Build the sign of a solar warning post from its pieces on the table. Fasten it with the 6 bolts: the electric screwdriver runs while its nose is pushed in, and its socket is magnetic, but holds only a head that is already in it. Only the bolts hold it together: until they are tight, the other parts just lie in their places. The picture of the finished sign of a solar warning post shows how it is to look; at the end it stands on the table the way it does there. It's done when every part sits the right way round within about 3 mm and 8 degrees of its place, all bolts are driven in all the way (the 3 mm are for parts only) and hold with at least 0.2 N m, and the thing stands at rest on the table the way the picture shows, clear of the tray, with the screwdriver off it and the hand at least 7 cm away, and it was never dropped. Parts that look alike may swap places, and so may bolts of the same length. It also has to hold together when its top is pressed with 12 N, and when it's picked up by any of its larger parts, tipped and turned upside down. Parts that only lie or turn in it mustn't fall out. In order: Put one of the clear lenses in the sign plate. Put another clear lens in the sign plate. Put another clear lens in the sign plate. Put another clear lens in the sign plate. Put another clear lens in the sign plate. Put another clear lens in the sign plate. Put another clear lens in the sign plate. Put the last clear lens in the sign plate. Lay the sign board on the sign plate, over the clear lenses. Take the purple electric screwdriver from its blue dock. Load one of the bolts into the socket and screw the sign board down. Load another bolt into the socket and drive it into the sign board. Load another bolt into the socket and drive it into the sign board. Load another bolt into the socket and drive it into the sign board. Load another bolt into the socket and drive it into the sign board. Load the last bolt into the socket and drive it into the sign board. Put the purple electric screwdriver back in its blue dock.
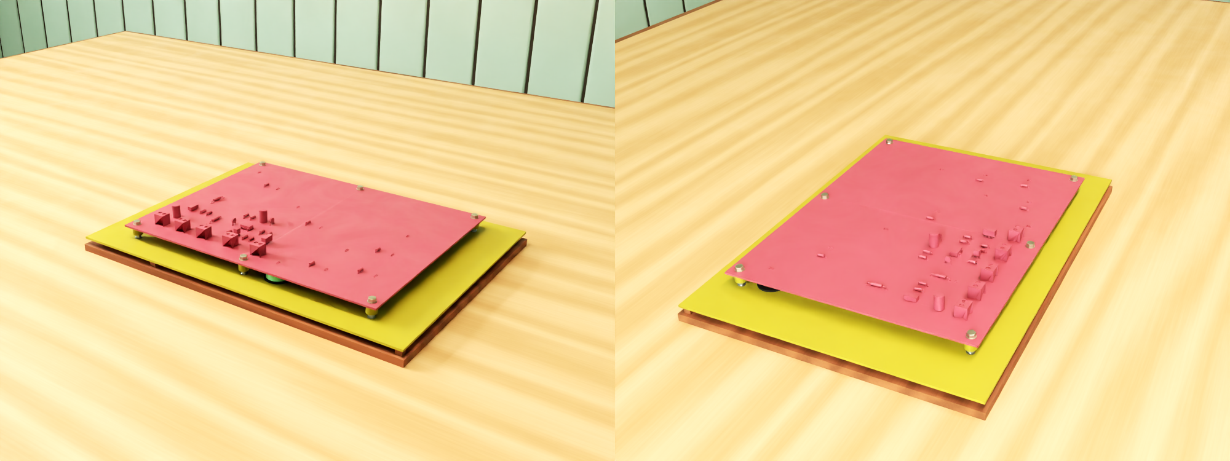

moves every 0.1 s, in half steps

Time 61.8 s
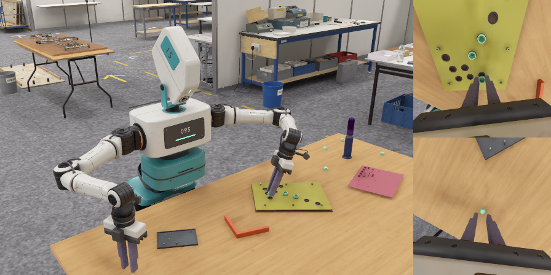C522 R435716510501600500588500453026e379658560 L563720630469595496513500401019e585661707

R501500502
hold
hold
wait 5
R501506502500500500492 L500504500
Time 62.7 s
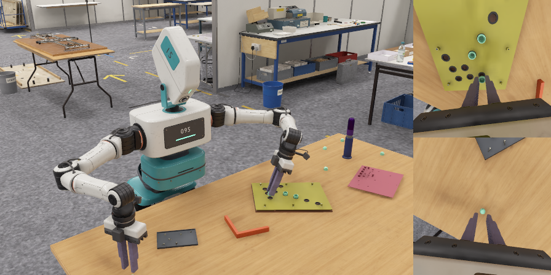C522 R435716510501600500588500453026e379658560 L563720630469595496513500401019e585661707

R505518504 L500514500
R506530506 L500518500
R504534507 L502514499
R502532504 L502508499
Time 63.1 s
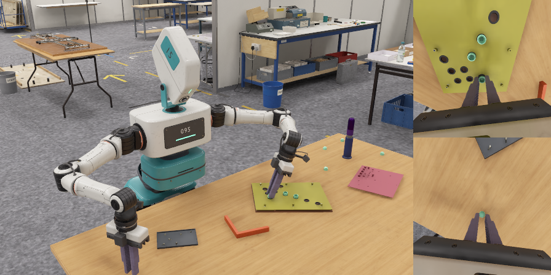C522 R436722512500600500588500453018e378660560 L563722630469595496513500401019e585662708

R501526502 L503506501
R500518500 L505506502
L507508501
L507508501501500497500
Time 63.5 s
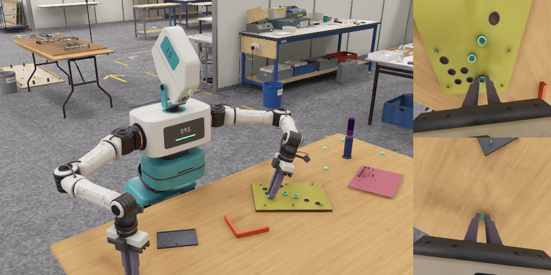C522 R436726512501600500588500453018e378661560 L564723630469595496513500401019e585663708

L504508500501500493500
R501500502500500500482 L504508500501500486500
L504508498503500476500
L502508499504500469500
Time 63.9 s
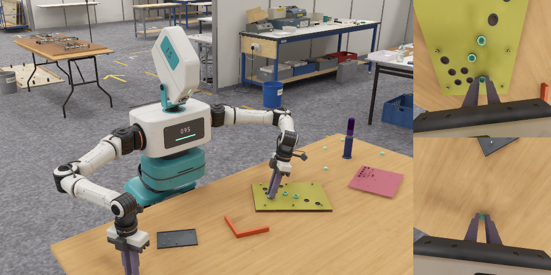C522 R436726512501600500588499453018e378661561 L564723630479598497512500401019e585662706

L502508499504500466500
L502508499503498471500
L502506499503498480500
L502506499502500490500
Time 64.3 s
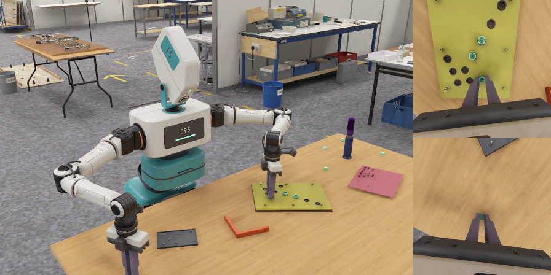C522 R436726512501600500588499453014e378661561 L563724630500600500513500401019e585660702

L502506499
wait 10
L502506499500500500515
L502506499500500500508
hold
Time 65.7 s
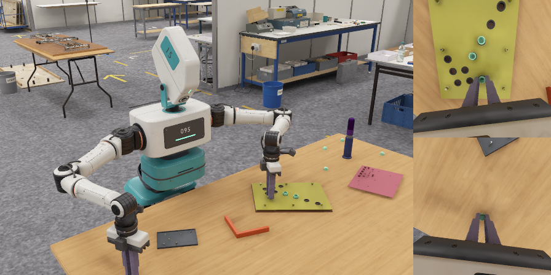C522 R436726512501600500588499453014e378661561 L563724630501600501513500401027e585660701

hold
R500496500 L500496500
R502478499 L500476500
R507462505504500498500 L498460496496498502500
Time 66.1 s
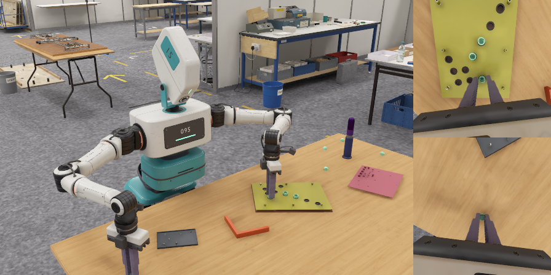C522 R436722512501600501588499453014e378660560 L563721630501600500513500401027e585660701

R527458524510504490500 L486458487491494512500
R547462541515508481500 L477462478485492522500
R557468551519508476500 L473470476483490527500
R562474555523508474500 L471476475482490530500
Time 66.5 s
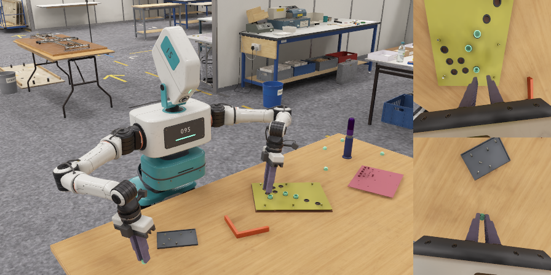C522 R447714521516598512585493448014e378659560 L558713625485598488520491402027e585659705

R562476555524510473500 L470478473482490530500
R562474557524510473500 L469476471481488528500
R562472560523508476500 L469476471482488530500
R560474561523508476500 L469476471482490530504
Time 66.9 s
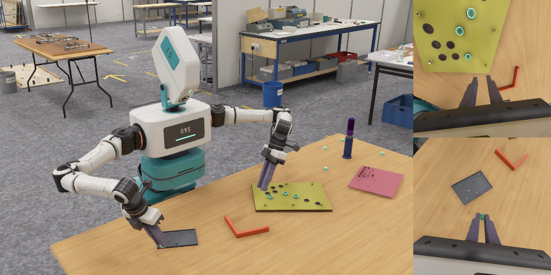C522 R461709535535590527579487441014e378661561 L551708619465590473531484406027e585661710

R562474557525508475500e493504504 L471474472482490530500
R562474555525508475500 L472474474485492531500e497506520
R562474555525508475500 L472474474486492533500
R560474556525508475500 L474474473486492533504
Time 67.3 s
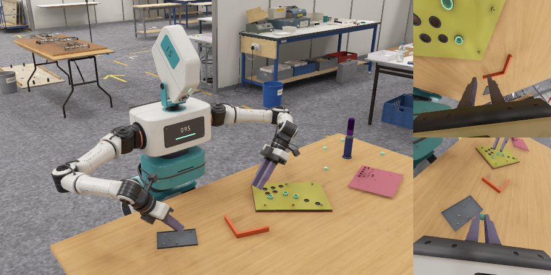C522 R474703547553575540573485433014e377661561 L545702613447575460542482411035e584663713

R557474556528506476500 L474474473485492531500
R557470556528506476500 L474472473485492531500
R557468556526506477500 L473472476486492533500
R558468553526506477500 L474474477487494534500
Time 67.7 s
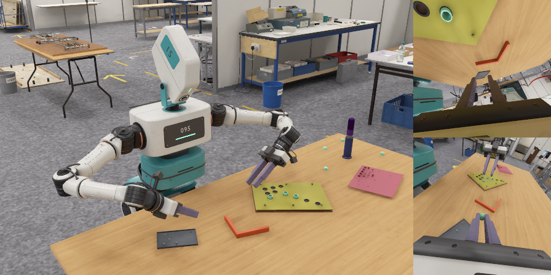C522 R487696560566555551567487427014e377665562 L539695607434555450551484416035e583667716

R558468553526504477500 L474472477487494534500
R556470554527504479500 L472470477486494533504
R556468554529504478500 L472470477486496533500
R558468553529504478500 L474470477487498534500
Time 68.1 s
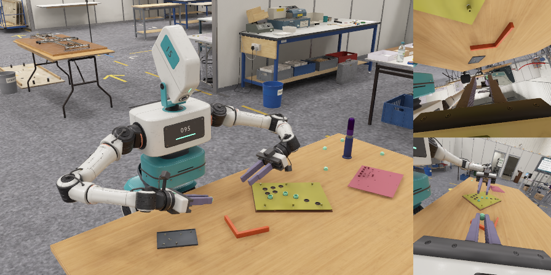C522 R500689572575531558563493423014e379670561 L533689602424531443557490419038e582672716

R558470553527504479500 L478470476488498533500e497528490
R555470552527502479500e523536497 L476470477488498533500
R552470551527502479500 L471470475488498533500
R549474549524502481500 L467474472490498528500
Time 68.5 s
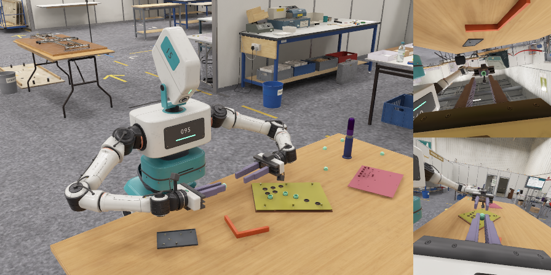C522 R513682584579506561561499421014e385678561 L527682596420506440560498420039e581680713

R540484537516502487500 L463484470493498517500
R531492524 L461494469498498508503
R517496514502500499500 L465500473499500503500
L475500479
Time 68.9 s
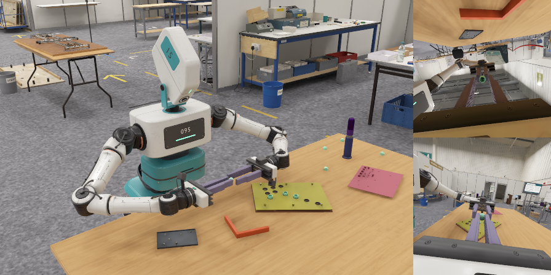C522 R518681589580500561561501420014e390683561 L519681590420500440560500420039e580685706

L487500489
L496500497500500500494
hold
L500500500500500500460
hold
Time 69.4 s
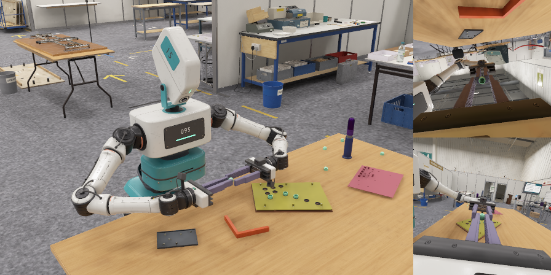C522 R518681589580500561561501420014e390683561 L518681589420500440560500420031e580686704

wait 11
R500500500500500500514
R500500500500500500512
hold
hold
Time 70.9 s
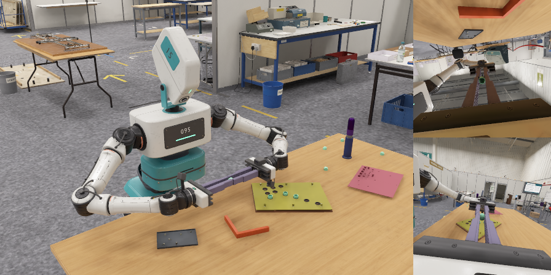C522 R518681589580500561561501420017e390683561 L518681589420500440560500420019e580685704

hold
hold
R493500495 L507500505
R477500483 L520500516
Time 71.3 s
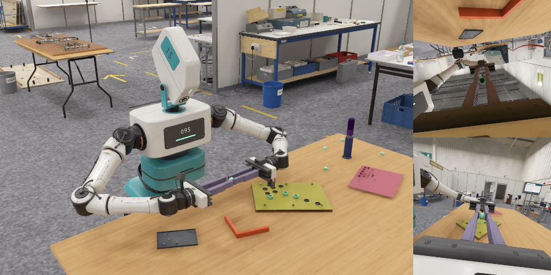C522 R517681588580500561561501420026e390683561 L519681590420500440560500420019e580685705

R458498468 L531506529503500494500
R435498455 L536518537507504483500
R422500447 L538528541510506472500e512454527
R420500441 L541532542513508468500
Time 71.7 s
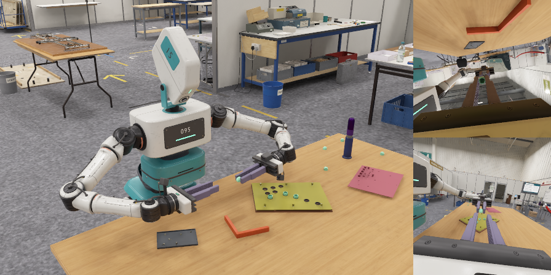C522 R502681577580500560560500420026e380680564 L528685598420516442558495419019e581679712

R429498443 L541532542513508468500
R445500457e475480509 L541532542513508468500
R465500473 L540532544513510468500
R486500487 L540532544513510468500
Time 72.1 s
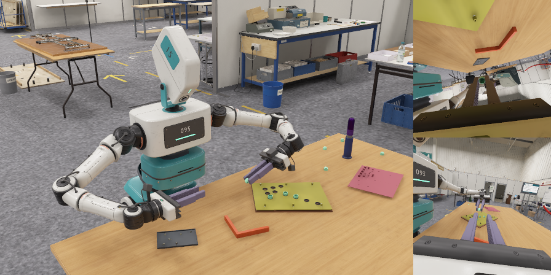C522 R491680569580500560560500420026e373676566 L537692608423540450550490414019e583671716

L542530544513510468500
L544528544514510467500
L542528544515512469500
L542530544513512470500
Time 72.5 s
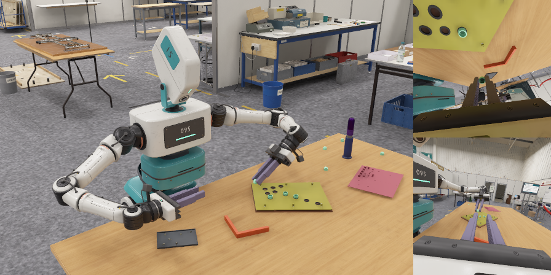C522 R491680568580500561561501420026e373676566 L546699618432562461540488409019e583666718

R500500500 L544530544513512470500
L545530546515512469500
L545530546516512471500
L543530547514514472500
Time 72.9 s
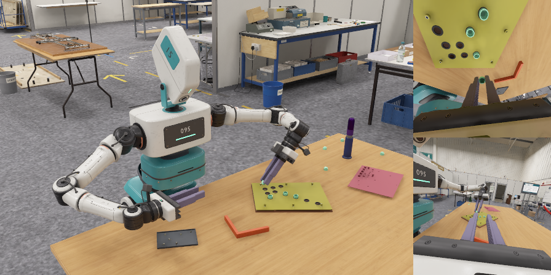C522 R491680569580500561561501420026e373676566 L557706628445580475529490405019e583664719

L544528544514514472500
L542526545516514471500
L542528545516514471500
L542534544515514474500
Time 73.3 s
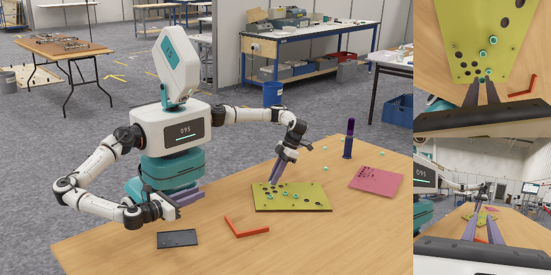C522 R491680569580500561561501420026e373676566 L566712639462592490517496402019e583662719

L535540536514512479500
L522542520507506487500
L506536508503502496500
L501518502502500499500
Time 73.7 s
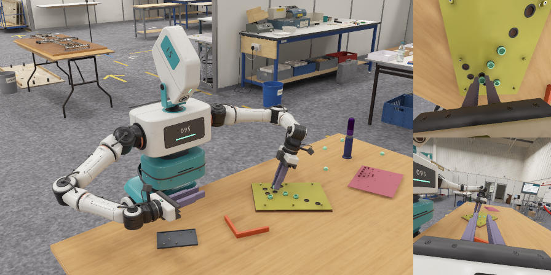C522 R491680569580500561561501420026e373676566 L570720643469595496513500401019e583663720

hold
hold
L500500500
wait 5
L500504500
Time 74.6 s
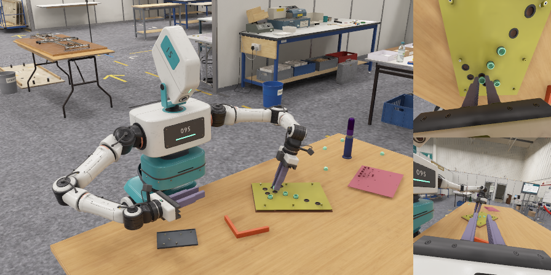C522 R491680569580500561561501420026e373676566 L570720643469595496513500401019e583663720

L500512500e499496503
L498516501
L500514500
L500510500
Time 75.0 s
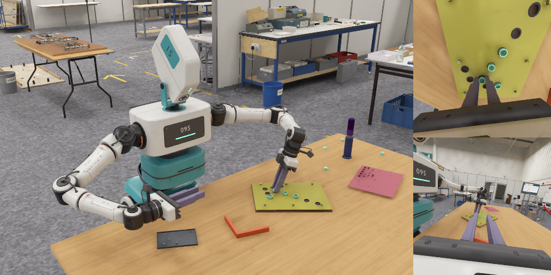C522 R491680569580500561561501420026e373675566 L570723643469595496513500401019e583663720

L502504499
L504504500
L504506500
L504506500501500497500
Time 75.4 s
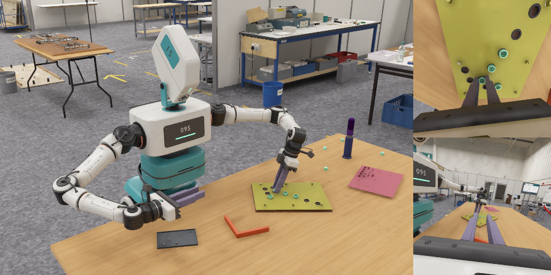C522 R491680569580500561561500420026e373675566 L571724643469595496513500401019e583663720

L504506500499500494500
L504506500501500486500
L504508498503500476500
L502508499504500469500
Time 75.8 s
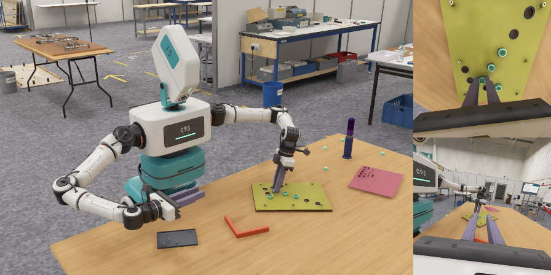C522 R491680569580500561561500420026e373675566 L571724643482598498513500401019e583663719

L501508497505500468500
L501506497504500473500
L501506497500500479500
L501506497501500488500
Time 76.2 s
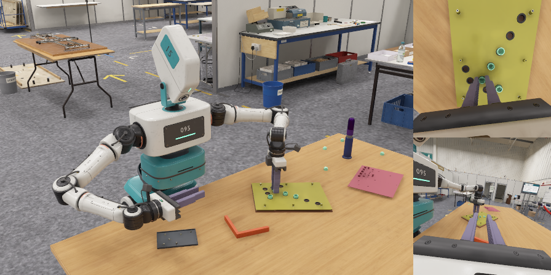C522 R491680569580500561561500420026e373675566 L571724643502600500513500401019e584663716

hold
L500504500
hold
hold
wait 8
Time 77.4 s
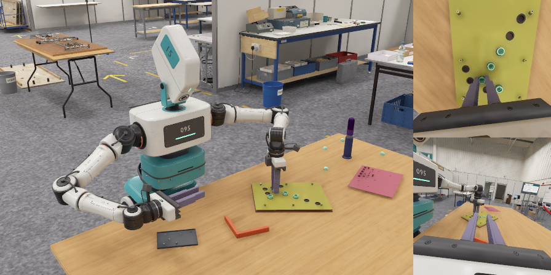C522 R491680569580500561561500420026e373675566 L571724643502600501513500401019e584663716

hold
L500504500498500501514
L500504500498500501508
L500506500500500500500
hold
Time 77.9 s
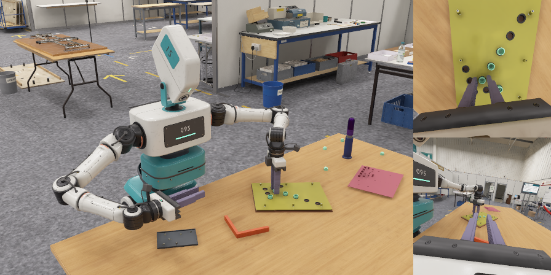C522 R491680569580500561561501420026e373675566 L571725643501600501513500401028e584663716

L501496497
L504480500
L516466512
L542470536500498500500
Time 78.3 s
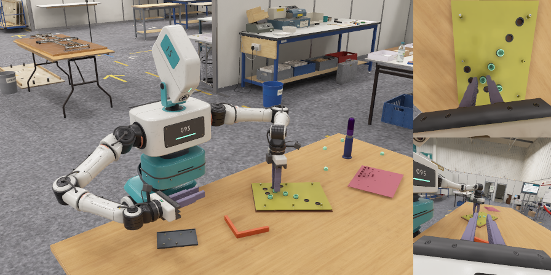C522 R491680568580500561561501420026e373675566 L572721644502600500513500401027e584661717

L564480556
L576486561500498500500
L581488561500496500500
L581492561
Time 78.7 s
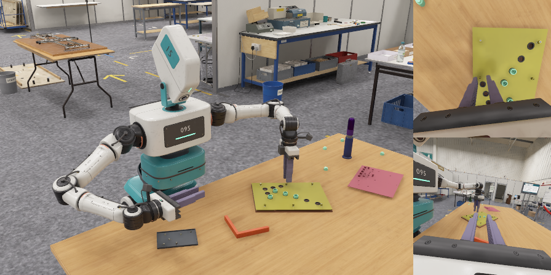C522 R491680569580500561561501420026e373675566 L588717657501600500515500401027e580658731

L580494564500498500500
L581494563500496500500
L583494562
L581492563502498499500
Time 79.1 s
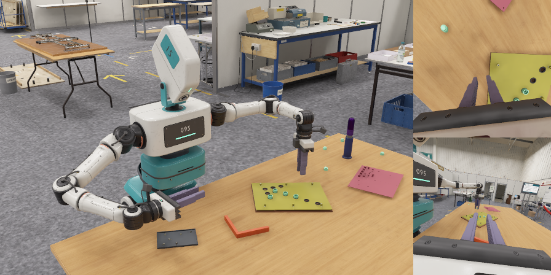C522 R491680569580500561561501420026e373675566 L606716671500600500517500401027e576656740

L581488566502496499500
L581488566
L581492563502498499500
L583492562502498499500
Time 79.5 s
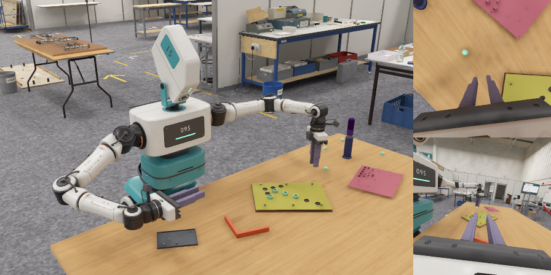C522 R491680569580500561561501420026e373675566 L625713686500600500519500402027e575656741

L582490560499496498500
L579492558
L567502553502498499500
L542518532
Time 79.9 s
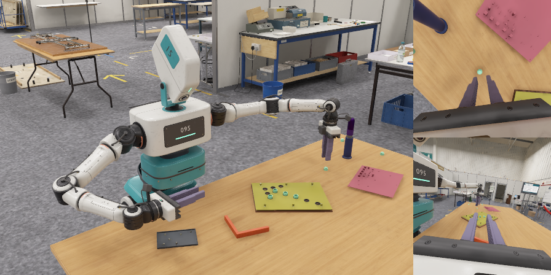C522 R491680569580500561561501420026e373675566 L641712699499600499521500402027e578657736

L521526514
hold
L502504499
hold
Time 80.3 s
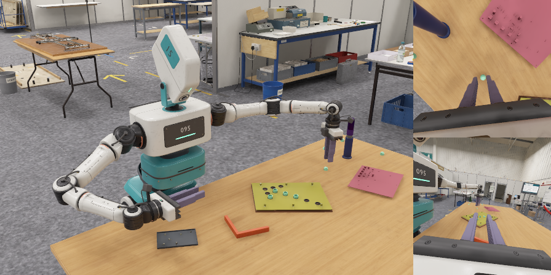C522 R491680569580500561561501420026e373675566 L644716700499600500521500402027e578657735

hold
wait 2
L500502500500500500491
L495512498
L490524498
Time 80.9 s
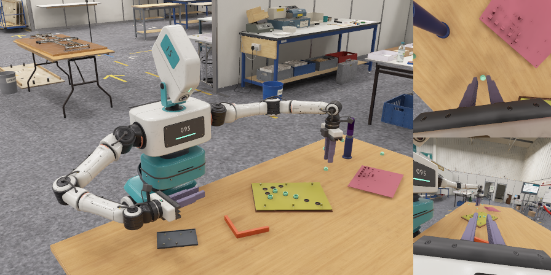C522 R491680569580500561561501420026e373675566 L644717700500600500521500402027e578657736

L492532498
L493538495
L495534496
L497524499
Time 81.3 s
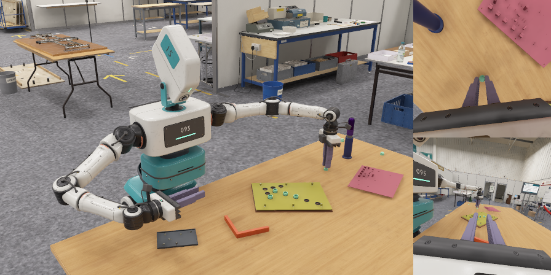C522 R491680569580500561561501420026e373675566 L642725700500600500521500402018e577658737

L497512499
hold
hold
L500500500500500500483
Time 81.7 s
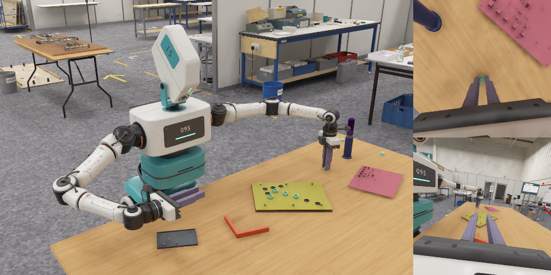C522 R491680569580500561561501420026e373675566 L642726699500600500521500402018e577659738

hold
hold
hold
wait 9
R504500503 L500484500
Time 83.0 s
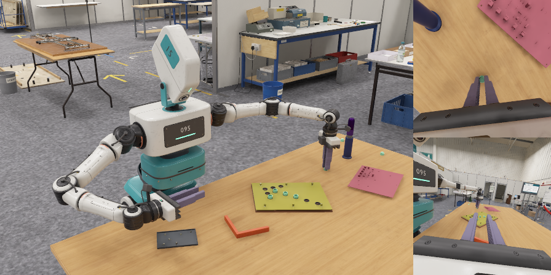C522 R491680569580500561561501420026e373675566 L642726699500600500521500402014e577659738

R508500507 L495464496498498501500
R512500509 L471456475493496508500
R512500509500500500504 L441460450489494517500
R512500509 L426466433485494524500e500490500
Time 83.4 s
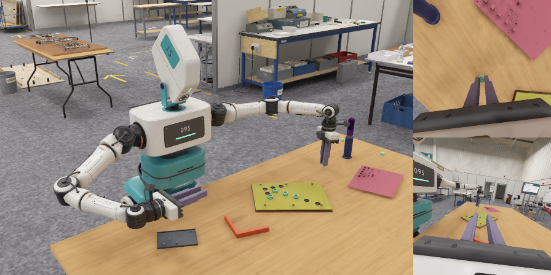C522 R494680570580500561561501420026e374676566 L635718694494600495524497403014e577657738

R514500513 L419472425482492526500
R517502516 L415478423481492528500
R523504517500500500503 L415480426481492528500
R526502518 L415480426481492528500
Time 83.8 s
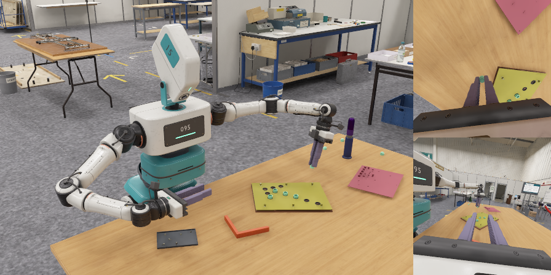C522 R498681574579500561561501421033e376677565 L617712677476595482531490406014e577656738

R526500518 L412478425482492530500
R526500518 L411478423484492529500
R526500518 L413476422484492529500
R524500519 L414474424482492530500
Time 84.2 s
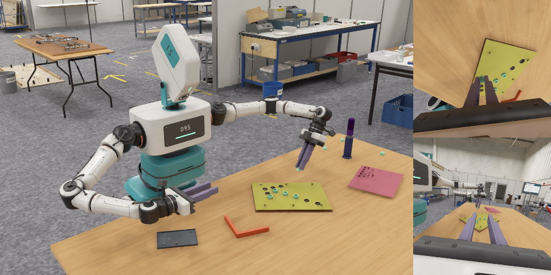C522 R504681578579500561561500421033e380679564 L597707660458585469539486409014e577657738

R525502521500500500503 L416476425482492530500
R525502521 L416474425484494529500
R526500518 L418472424485494531500
R521500514 L421472424485494531500e507504487
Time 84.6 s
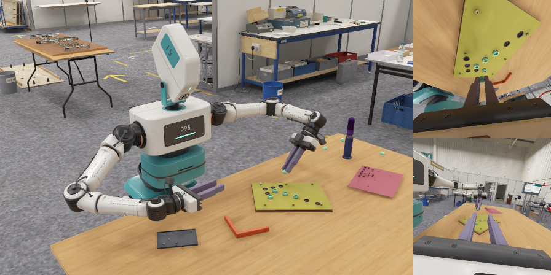C522 R509681582579500561561500421033e384681563 L579701644443570457547485413014e578659736

R516500512 L422472426485494531500
R513500511 L420470427487494530500
R512500509 L419470425487494530500
R514500509 L418470424485494531500
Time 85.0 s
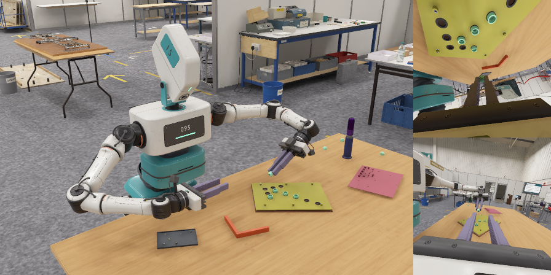C522 R512681585579500561561500421036e386682562 L561694628431550448554488416014e579661732

R514500509 L418468424485496531500e509518470
R511500508 L421468424487496530500
R510498506 L421468424487496530500
R511498508 L422472426487496530500
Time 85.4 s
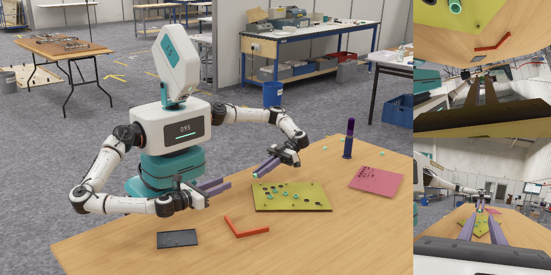C522 R515681586579500561561501421036e388682562 L543687611423528443558493419014e581667724

R509500509 L425474427487496530500e506536447
R508500507 L425474427487498530500
R510500506 L424474430487498527500
R511500508 L438482445492498518500
